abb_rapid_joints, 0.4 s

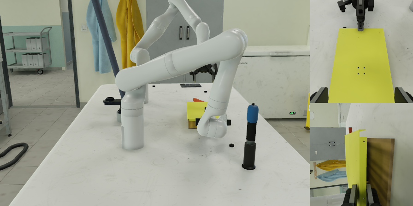R joints -28 69 -4 122 -71 69 100, 387 -172 816, 8 97 -24, -2 -24 -97, 11. L joints -35 41 -65 116 -3 32 77, 405 78 953, -5 -64 -77, -100 8 0, 85. Camera 166 -1569 1303, -1 96 -28, 100 1 -1
T_ROB_R: MoveAbsJ [-28.2,69.0,-3.6,122.2,-71.3,69.1,99.9], vmax, fine, tool0;
T_ROB_R: g_MoveTo 11.3;
T_ROB_L: MoveAbsJ [-34.7,41.2,-65.5,115.9,-2.8,32.0,77.2], vmax, fine, tool0;
T_ROB_L: g_MoveTo 85.4;

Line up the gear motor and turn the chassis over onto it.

T_ROB_R: g_MoveTo 20.1;
